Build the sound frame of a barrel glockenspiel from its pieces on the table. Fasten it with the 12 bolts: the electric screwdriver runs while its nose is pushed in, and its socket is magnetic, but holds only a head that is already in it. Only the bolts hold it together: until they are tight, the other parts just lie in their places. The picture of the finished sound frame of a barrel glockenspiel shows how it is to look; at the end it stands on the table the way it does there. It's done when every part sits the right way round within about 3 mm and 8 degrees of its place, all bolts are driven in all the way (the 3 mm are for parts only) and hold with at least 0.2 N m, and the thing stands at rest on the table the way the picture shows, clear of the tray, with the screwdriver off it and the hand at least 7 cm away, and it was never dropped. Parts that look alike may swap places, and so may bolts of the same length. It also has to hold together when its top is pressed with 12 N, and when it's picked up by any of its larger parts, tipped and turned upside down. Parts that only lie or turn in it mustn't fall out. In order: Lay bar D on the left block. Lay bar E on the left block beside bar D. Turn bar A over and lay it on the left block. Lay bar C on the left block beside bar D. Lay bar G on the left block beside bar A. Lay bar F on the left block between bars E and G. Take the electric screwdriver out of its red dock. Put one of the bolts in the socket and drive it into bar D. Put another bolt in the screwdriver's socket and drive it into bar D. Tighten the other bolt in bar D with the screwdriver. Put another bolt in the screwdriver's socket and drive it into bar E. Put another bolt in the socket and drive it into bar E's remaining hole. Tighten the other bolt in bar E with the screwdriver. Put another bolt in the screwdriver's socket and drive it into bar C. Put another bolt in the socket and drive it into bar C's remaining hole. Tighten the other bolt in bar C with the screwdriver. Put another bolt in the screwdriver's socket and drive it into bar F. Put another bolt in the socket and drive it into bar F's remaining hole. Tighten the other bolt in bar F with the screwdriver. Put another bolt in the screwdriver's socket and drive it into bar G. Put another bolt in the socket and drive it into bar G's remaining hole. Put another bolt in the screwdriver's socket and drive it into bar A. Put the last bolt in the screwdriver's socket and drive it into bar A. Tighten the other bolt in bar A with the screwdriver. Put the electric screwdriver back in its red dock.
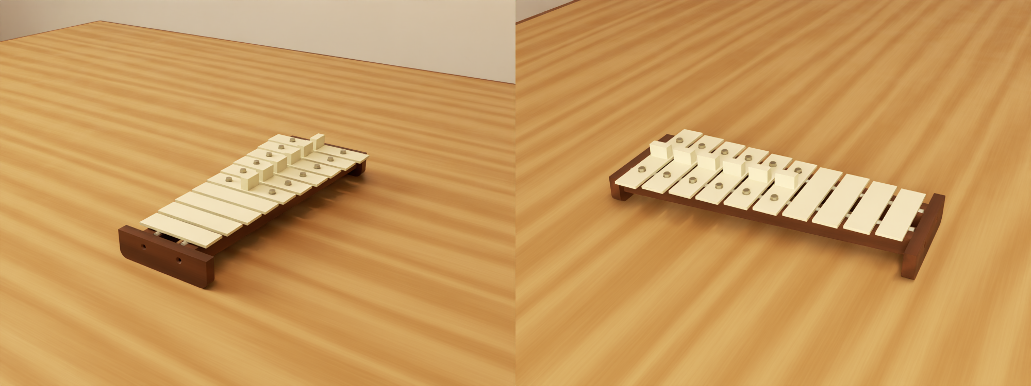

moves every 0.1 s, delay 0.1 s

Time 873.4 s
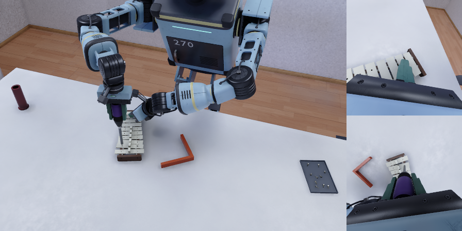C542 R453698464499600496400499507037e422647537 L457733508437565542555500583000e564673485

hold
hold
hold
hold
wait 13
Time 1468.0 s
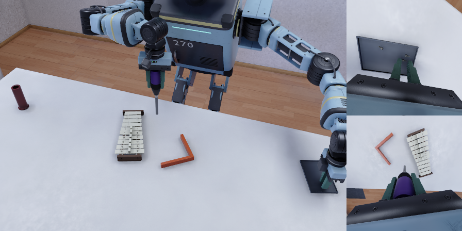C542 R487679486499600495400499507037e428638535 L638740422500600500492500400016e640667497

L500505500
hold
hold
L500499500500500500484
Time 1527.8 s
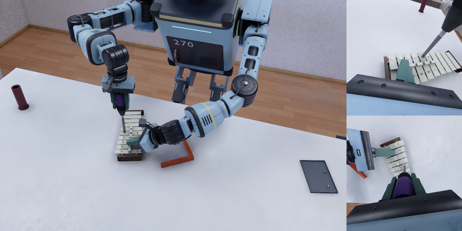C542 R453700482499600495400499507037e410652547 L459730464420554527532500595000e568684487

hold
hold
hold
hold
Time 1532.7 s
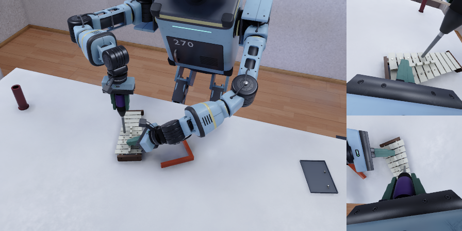C542 R453701482499600495400499507037e410652547 L459730464420554527532500595000e568684487

hold
R499507499
hold
hold
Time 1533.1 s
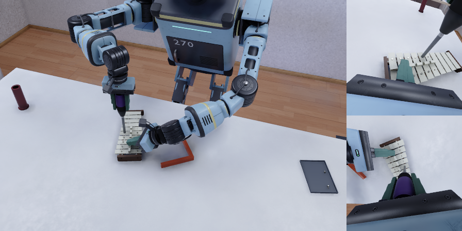C542 R453701482499600495400499507037e410652547 L459730464420554527532500595000e568684487

hold
hold
hold
hold
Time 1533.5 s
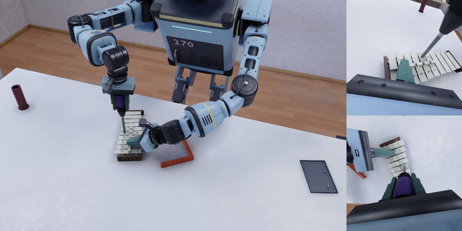C542 R453702482499600495400499507037e410652547 L459730464420554527532500595000e568684487

hold
hold
hold
hold
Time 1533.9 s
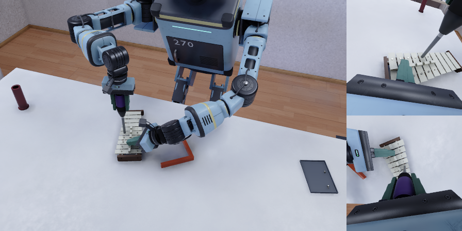C542 R453702482499600495400499507037e410653547 L459730464420554527532500595000e568684487

hold
hold
hold
hold
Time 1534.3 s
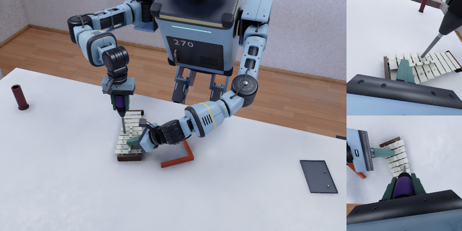C542 R453702481499600495400499507037e410653547 L459730464420554527532500595000e568684487

hold
hold
hold
hold
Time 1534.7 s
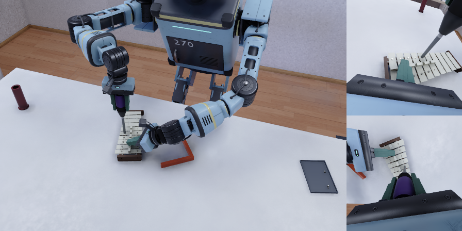C542 R453702481499600495400499507037e410653547 L459730464420554527532500595000e568684487

hold
hold
hold
hold
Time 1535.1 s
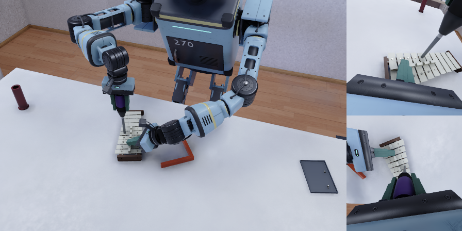C542 R453702482499600495400499507037e410653547 L459730464420554527532500595000e568684487

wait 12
R500501500
R500496500
R501491499
R502485499
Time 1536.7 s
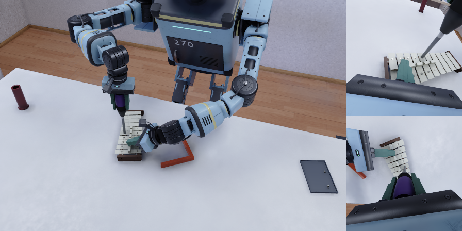C542 R453701482499600495400499507037e410652547 L459730464420554527532500595000e568684487

R510483500e504489496
R522492501 Le500500500
R527498501
R524499499
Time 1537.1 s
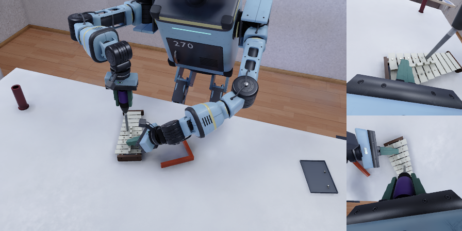C542 R460696482499600495400499507037e414648544 L459730464420554527532500595000e568684487

R516506501
R508507500
R502508499
R500506499
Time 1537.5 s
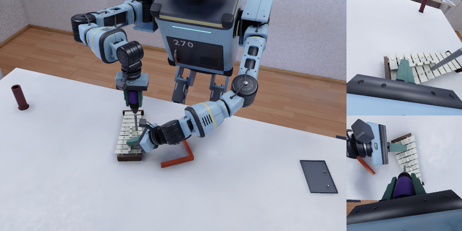C542 R466699482499600495400499507037e415649542 L459730464420554527532500595000e568684487

R500504500
R500504500
R500504500
R500505500
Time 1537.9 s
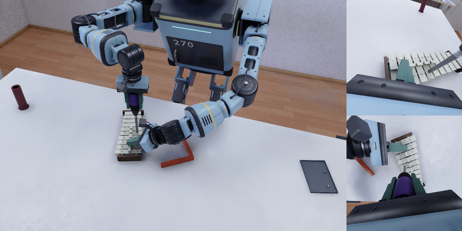C542 R466701482499600495400499507037e415650542 L459730464420554527532500595000e568684487

R500507500
R499507499
R499507499
hold
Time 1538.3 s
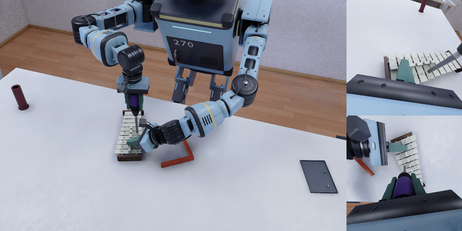C542 R466702482499600495400499507037e415651542 L459730464420554527532500595000e568684487

hold
hold
hold
hold
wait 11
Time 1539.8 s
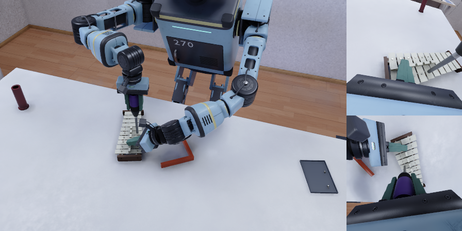C542 R466702482499600495400499507037e415651542 L459730464420554527532500595000e568684487

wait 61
R500503500
R500499500
R500494499
R500489499
R502482500
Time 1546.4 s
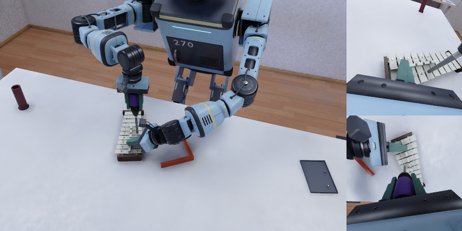C542 R466701482499600495400499507037e416650542 L459730464420554527532500595000e568684487

R508480502
R515481502 L501504501
R522479503 L501498501
R527477504 L503491500500500499514
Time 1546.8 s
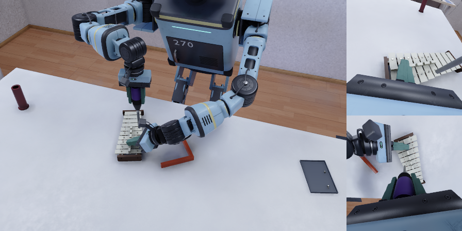C542 R471692483499600495400499507037e419645540 L459730464420554527532500595000e569684486

R528476504 L506481498499500499509
R527476505 L516480496496502498500
R522481504 L532489492493504497500
R516485503 L544498489492505496500
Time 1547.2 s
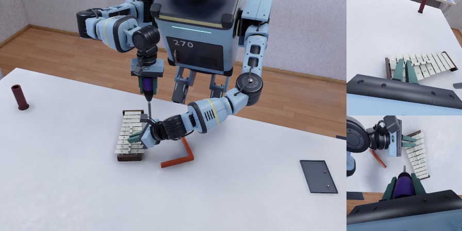C542 R483682485499600495400499507037e426640536 L464723463422557526534503594008e577678483

R511490502 L549502487491506495500e538488493
R507494502 L550503487490507495500
R503497501 L549503487490507495500
L550504487491507495500e534490499
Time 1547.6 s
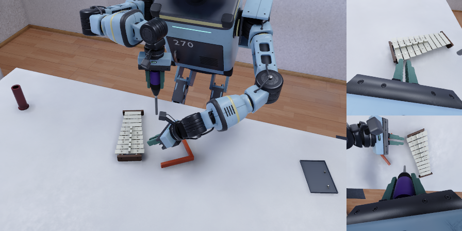C542 R487679486499600495400499507037e428638535 L486724458429566524543514589008e594674481

L550503487491507495500
L551504487491508494500
L551503486491508494500
L550503486492508495500e528491505
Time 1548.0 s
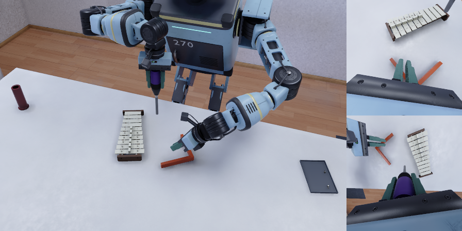C542 R487678486499600495400499507037e428638535 L509725452437575521554522581008e608670482

L550504486492508495500
L550504487492508494500
L551504487492508494500
L550503487492508494500
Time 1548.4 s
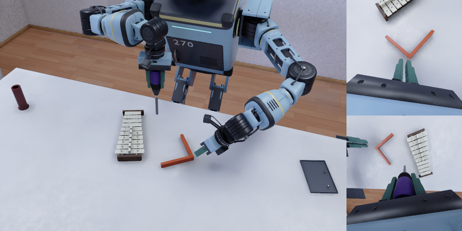C542 R487679486499600495400499507037e428638535 L531727446446582518565527571008e620667486

L550503487493509494500e521492507
L550502487493509494500
L551502486493509493500
L552502485493509493500
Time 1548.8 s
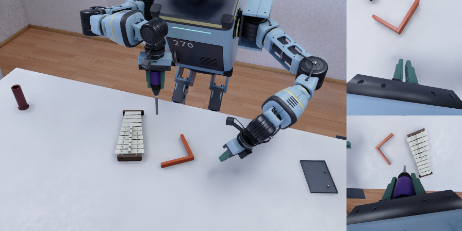C542 R487679486499600495400499507037e428638535 L554728441456589515576528558008e629665489

L552504486493509494500e515494508
L551504486494509494500
L552502486494509493500
L552503487494510493500
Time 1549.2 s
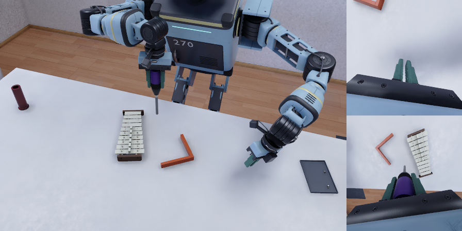C542 R487678486499600495400499507037e428638535 L577729435467594511586525544008e636663493

L550502487494510493500
L550502487495509493500
L550502486495509493500e505496503
L551502486495510493500
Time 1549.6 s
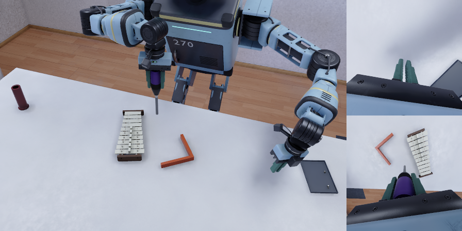C542 R487678486499600495400499507037e428638535 L599730429478597508594519529008e640662496

L551502486495510492500
L550503487496510492500
L551501486496510493500
L550502486497509493500
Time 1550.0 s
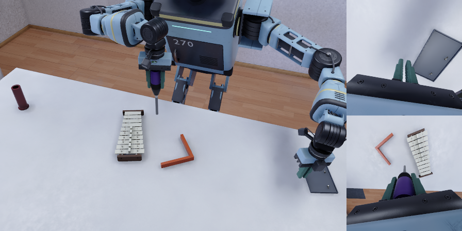C542 R487679486499600495400499507037e428638535 L622731423490599504599510513008e640662496

L545503488497509493500
L535506490497507494500
L523512494498504496500
L511516497499502498500e493505495
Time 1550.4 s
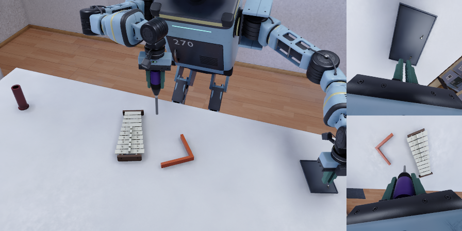C542 R487678486499600495400499507037e428638535 L640733419499600500600501501008e637664494

L504514498
L500509499
L499505500
L500501500
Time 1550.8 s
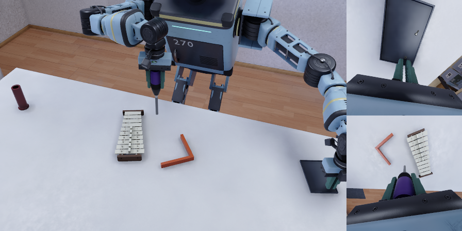C542 R487679486499600495400499507037e428638535 L642739418500600500600500500008e635666493

hold
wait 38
L500502500
L500506500
L500507500
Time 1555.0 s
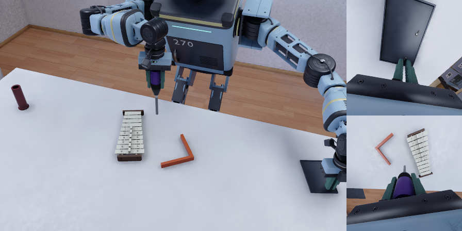C542 R487679486499600495400499507037e428638535 L642739418500600500600500500008e635667493

L500506500
L500504500
L500504501
hold
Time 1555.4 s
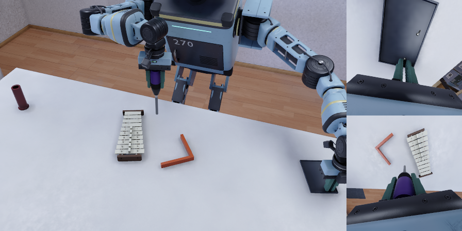C542 R487678486499600495400499507037e428638535 L641741418500600500600500500008e634667493

hold
L501504500501501499492
hold
L501504501500500500500
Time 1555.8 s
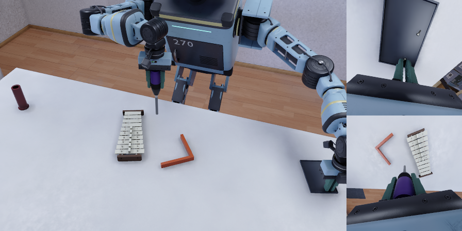C542 R487678486499600495400499507037e428638535 L641741418500600500600500499000e634667492

hold
hold
hold
hold
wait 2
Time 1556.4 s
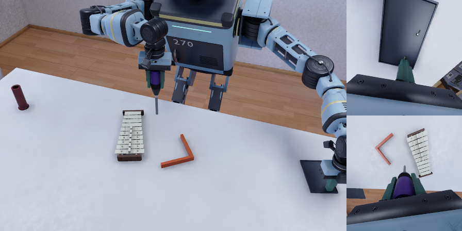C542 R487678486499600495400499507037e428638535 L641741418500600500600500499000e634667493

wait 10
L500502500500500499514
L500498500500500499512
L500494500
L501490500
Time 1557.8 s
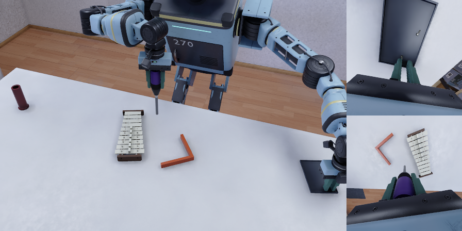C542 R487679486499600495400499507037e428638535 L641740418501600500600499499014e635667493

L500490500
L500494500
hold
hold
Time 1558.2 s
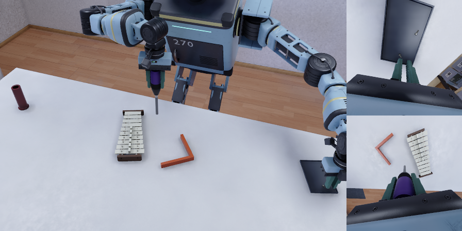C542 R487679486499600495400499507037e428638535 L642737418500600500600500499012e636665494

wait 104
L500495500
L500489500
L500481500
L500475501500498501497
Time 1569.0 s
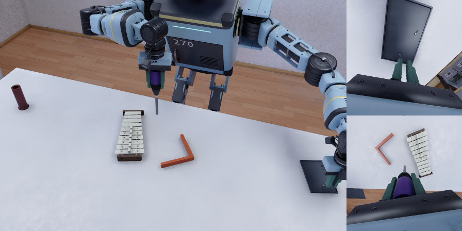C542 R487679486499600495400499507037e428638535 L642734418501600500600499499012e637663494

L500474503500491501505
L500478505500484500500
L501486508500477500500e511490507
L501493510501471500500
